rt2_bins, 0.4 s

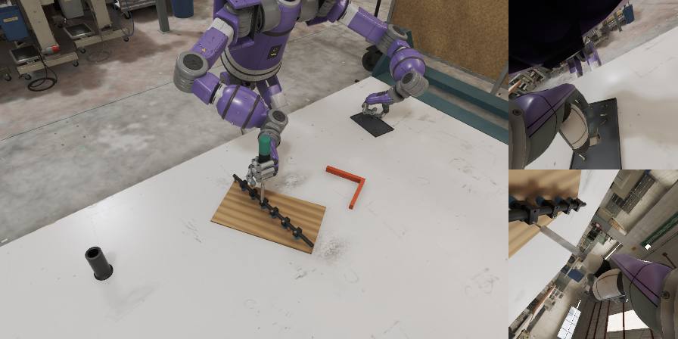R 587 -472 945, 12 -99 -2, 99 12 -3, 0, tips 35 64 103, 20 37 68, 6 36 68, -9 34 62. L 425 211 784, -2 -1 -100, 92 40 -3, 1, tips 18 -35 107, 18 -59 108, 6 -44 74, -10 -40 66. Base. Camera 1149 -800 1596, -61 39 -69, 53 85 1

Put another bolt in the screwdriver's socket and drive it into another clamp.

0 126 128 126 128 128 128 255 128 128 128 128 128 129 128 128 128 128 128 128 128 128 128 128 128 128 250 128 128 128 128 128 128 128 128 128 128 128 128 128 128 128
